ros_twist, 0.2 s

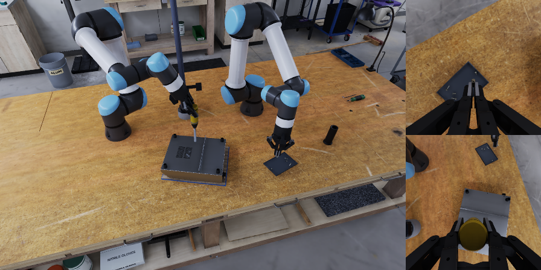R 357 -16 306, 9 46 -88, 98 -19 -1, 36. L 541 341 124, 19 -9 -98, -45 -89 0, 3. Camera 1235 -184 999, -71 17 -69, 25 97 -2

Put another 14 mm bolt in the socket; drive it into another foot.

right_twist: {linear: {x: 0.144, y: 0.179, z: 0.030}, angular: {x: 0.00, y: 0.00, z: 0.00}}
right_gripper: {position: 0.026}
left_twist: {linear: {x: 0.009, y: -0.064, z: 0.115}, angular: {x: -0.34, y: -0.47, z: -0.92}}
left_gripper: {position: 0.003}
